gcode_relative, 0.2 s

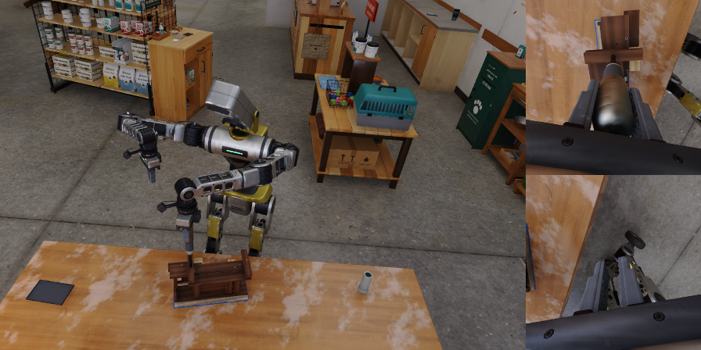R 302 -300 353, 0 1 -100, -64 -77 -1, 14. L 545 -15 347, 0 1 -100, -98 -17 0, 34. Base. Camera 1435 453 1346, -79 -19 -58, -29 96 8

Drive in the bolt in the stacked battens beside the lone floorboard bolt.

T2 G91 G1 X0.5 Y0.0 Z-1.0 A0.0 B0.0 C0.0 S24.2
